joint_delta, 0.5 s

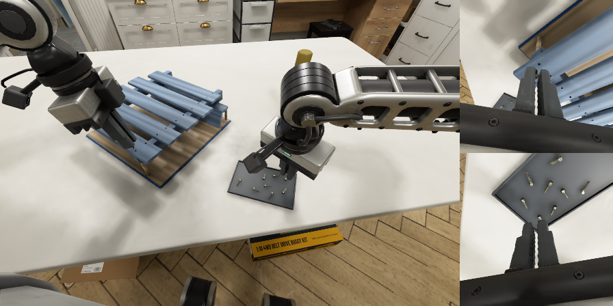R joints 91 24 -95 116 -101 92 -55, 379 -60 59, 18 -11 -98, 54 84 1, 6. L joints 77 77 -66 126 101 -90 -25, 344 264 126, 5 -21 -98, 97 26 -1, 5. Torso joints 288. Base. Head 11 49. Camera 117 15 398, 64 13 -75, 19 -98 0

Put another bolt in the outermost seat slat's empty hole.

R502490448558416505531502 L499499499501498500501495 B500500500
